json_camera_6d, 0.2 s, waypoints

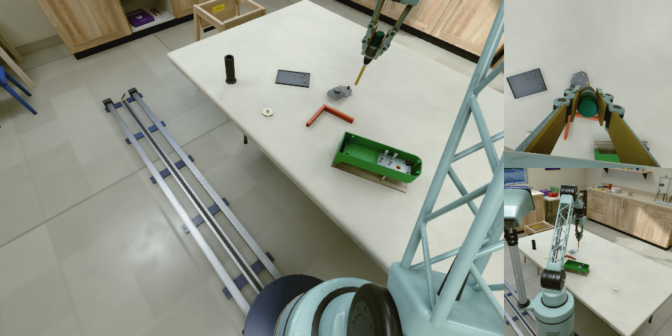R 424 -418 826, -2 51 86, 82 50 -28, 33. Base. Head 2 57. Camera 664, 0 -55 -84
{"arm": {"position": [0.424, -0.418, 0.826], "rotation": [0.574, -0.696, 0.430, 0.818, 0.502, -0.280], "gripper": 0.033}, "base": [0.000, 0.000, 0.000], "head": [0.044, 0.988]}

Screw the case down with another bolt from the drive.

{"arm": {"position": [0.428, -0.400, 0.820], "rotation": [0.578, -0.718, 0.389, 0.813, 0.547, -0.199], "gripper": 0.000}, "base": [0.000, 0.000, 0.000], "head": [0.043, 0.988]}
